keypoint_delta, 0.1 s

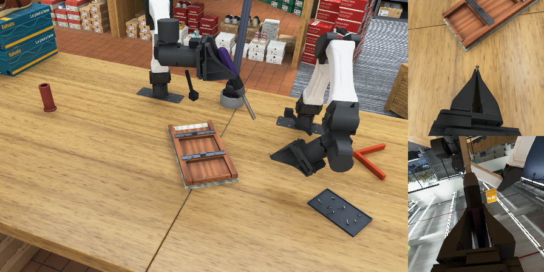R 89 408 848, 98 -6 -18, 18 -2 98, 27. L 227 635 782, -69 72 12, 45 30 84, 1. Camera 725, 2 59 81, 100 -3 0

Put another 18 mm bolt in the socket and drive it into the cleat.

R500500500502499510498500490 L494497516471467504479472509
